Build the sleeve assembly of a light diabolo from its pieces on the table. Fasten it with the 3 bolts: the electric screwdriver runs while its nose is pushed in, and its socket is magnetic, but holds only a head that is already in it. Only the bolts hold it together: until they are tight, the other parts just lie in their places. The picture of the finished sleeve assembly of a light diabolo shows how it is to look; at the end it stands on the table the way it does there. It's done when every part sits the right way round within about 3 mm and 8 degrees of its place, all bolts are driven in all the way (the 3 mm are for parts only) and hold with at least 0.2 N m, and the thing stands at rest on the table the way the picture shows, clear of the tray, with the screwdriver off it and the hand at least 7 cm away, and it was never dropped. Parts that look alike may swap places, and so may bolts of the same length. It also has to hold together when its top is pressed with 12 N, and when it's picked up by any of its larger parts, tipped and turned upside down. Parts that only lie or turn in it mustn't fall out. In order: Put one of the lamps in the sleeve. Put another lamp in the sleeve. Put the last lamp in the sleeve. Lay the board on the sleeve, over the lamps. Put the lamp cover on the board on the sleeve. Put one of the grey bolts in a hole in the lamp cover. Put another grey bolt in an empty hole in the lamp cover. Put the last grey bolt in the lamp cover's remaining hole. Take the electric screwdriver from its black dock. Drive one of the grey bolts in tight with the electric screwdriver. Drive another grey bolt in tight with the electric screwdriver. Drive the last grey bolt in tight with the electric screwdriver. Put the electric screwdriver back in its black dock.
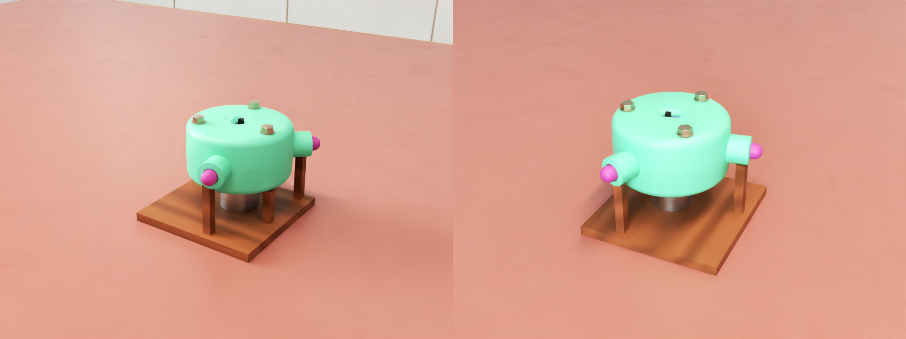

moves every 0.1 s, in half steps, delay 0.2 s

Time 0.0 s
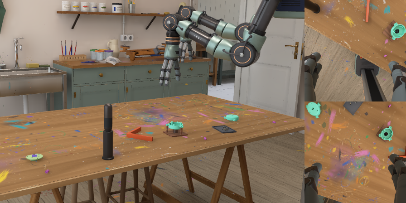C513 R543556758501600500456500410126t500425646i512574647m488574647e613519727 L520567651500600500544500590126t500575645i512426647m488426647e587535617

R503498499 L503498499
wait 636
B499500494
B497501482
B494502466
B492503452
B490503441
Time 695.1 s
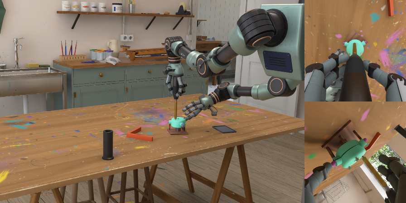C513 R544622719417551477489445418090t500446645i512553647m488553647e644574673 L529592712508599507429501571025t500522646i512480647m488480647e559549637

hold
R499498496
Rt500501501
hold
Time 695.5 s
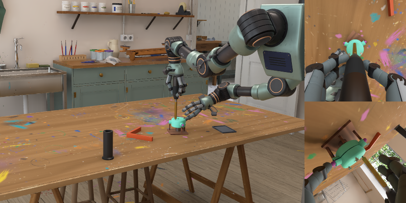C513 R544622719417551477489445418090t500446645i512553647m488553647e643574673 L529592712508599507429501571025t500522646i512480647m488480647e559549637

hold
hold
hold
R499498497t500501500
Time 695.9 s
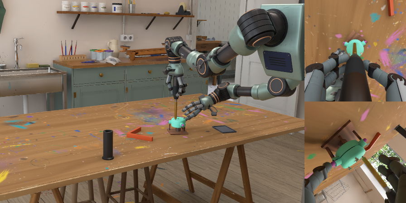C513 R543622719417551477489445418090t500445646i512553647m488553647e643574673 L529592712508599507429501571025t500522646i512480647m488480647e559549637

R501498498
hold
hold
hold
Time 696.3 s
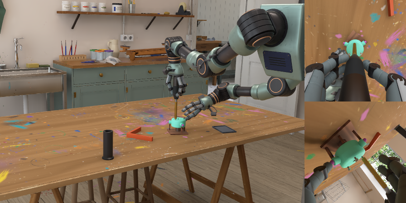C513 R543622719417551477489444418089t500446646i512553647m488553647e643574673 L529592712508599507429501571026t500522646i512480647m488479647e559549637

hold
hold
hold
hold
hold
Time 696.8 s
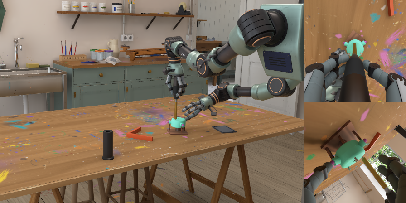C513 R543622719417551477489444418089t500446646i512553647m488553647e643574673 L529592712508599507429501571025t500522646i512480647m488479647e559549637

hold
hold
hold
hold
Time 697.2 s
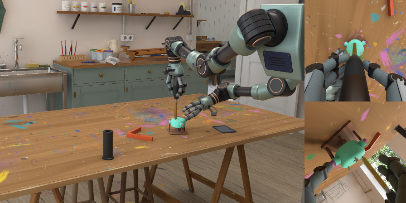C513 R543622719417551477489444418089t500446646i512553647m488553647e643574673 L529592712508599507429501571025t500522646i512480647m488479647e559549637

hold
hold
hold
hold
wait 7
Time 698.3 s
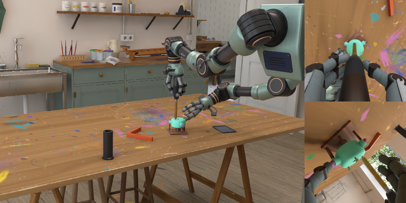C513 R543622719417551477489444418089t500446646i512553647m488553647e643574673 L529592712508599507429501571025t500522646i512480647m488479647e559549637

hold
hold
hold
hold
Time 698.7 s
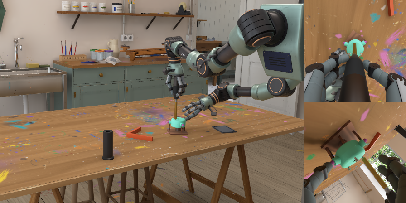C513 R543622719417551477489444418089t500446646i512553647m488553647e643574673 L529592712508599507429501571025t500522646i512480647m488479647e559549637

hold
hold
hold
hold
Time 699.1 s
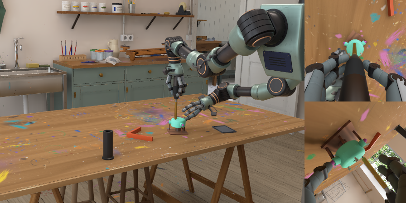C513 R543622719417551477489444418089t500446646i512553647m488553647e643574673 L529592712508599507429501571025t500522646i512480647m488479647e559549637

hold
hold
hold
hold
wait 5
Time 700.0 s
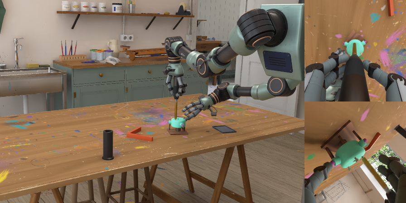C513 R543622719417551477489444418089t500446646i512553647m488553647e643574673 L529592712508599507429501571025t500522646i512480647m488479647e559549637

hold
hold
hold
hold
hold
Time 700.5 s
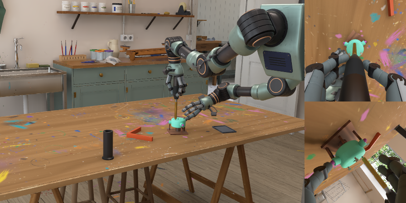C513 R543622719417551477489444418089t500446646i512553647m488553647e643574673 L529592712508599507429501571025t500522646i512480647m488479647e559549637

hold
hold
hold
hold
hold
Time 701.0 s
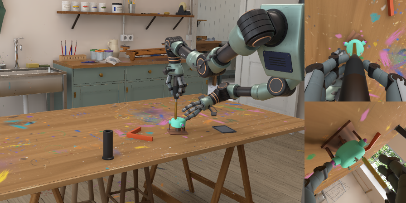C513 R543622719417551477489444418089t500446646i512553647m488553647e643574673 L529592712508599507429501571025t500522646i512480647m488479647e559549637

hold
hold
hold
hold
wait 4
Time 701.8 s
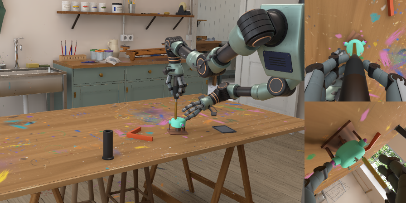C513 R543622719417551477489444418089t500446646i512553647m488553647e643574673 L529592712508599507429501571025t500522646i512480647m488479647e559549637

hold
hold
hold
hold
hold
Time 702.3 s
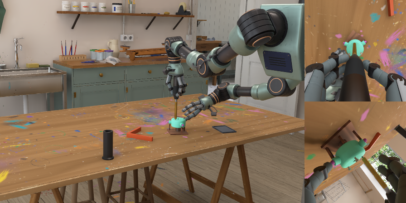C513 R543622719417551477489444418089t500446646i512553647m488553647e643574673 L529592712508599507429501571025t500522646i512480647m488479647e559549637

hold
hold
hold
hold
